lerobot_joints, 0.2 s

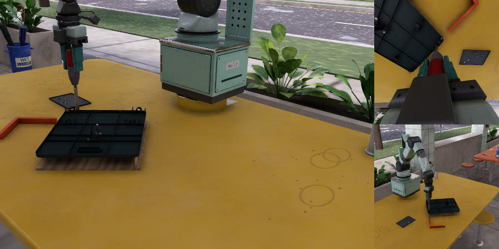R joints 14 35 -2 110 2 35 -25, 440 -146 193, 0 0 -100, 16 -99 0, 35. Camera 1030 854 479, -69 -61 -39, -67 74 2
{"j1.pos": 13.6, "j2.pos": 34.6, "j3.pos": -1.6, "j4.pos": 110.4, "j5.pos": 1.6, "j6.pos": 34.9, "j7.pos": -25.3, "grip.pos": 38}

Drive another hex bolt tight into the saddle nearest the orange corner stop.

{"j1.pos": 13.6, "j2.pos": 34.8, "j3.pos": -1.6, "j4.pos": 110.6, "j5.pos": 1.6, "j6.pos": 34.3, "j7.pos": -25.3, "grip.pos": 27}
